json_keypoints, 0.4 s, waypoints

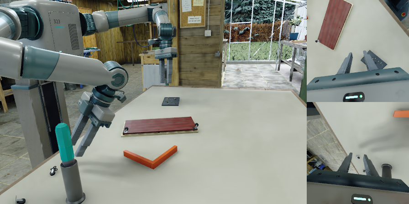R 438 -412 827, -48 -25 -84, 81 -49 -32, 45. L 565 174 914, 3 -21 -98, -83 54 -14, 44. Base. Camera 882 -897 1156, -33 89 -30, 94 33 -5
{"right": {"points": [495.6, -382.0, 928.4, 411.8, -395.9, 837.7, 464.4, -427.5, 817.0]}, "left": {"points": [561.7, 198.6, 1030.9, 538.7, 191.0, 909.1, 591.7, 156.7, 918.0]}, "base": [0.0, 0.0, 0.000]}

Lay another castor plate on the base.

{"right": {"points": [481.9, -410.8, 906.4, 395.8, -420.4, 816.6, 443.2, -466.5, 801.7]}, "left": {"points": [561.6, 198.6, 1031.0, 538.6, 191.0, 909.3, 591.7, 156.6, 918.1]}, "base": [0.0, 0.1, 0.000]}
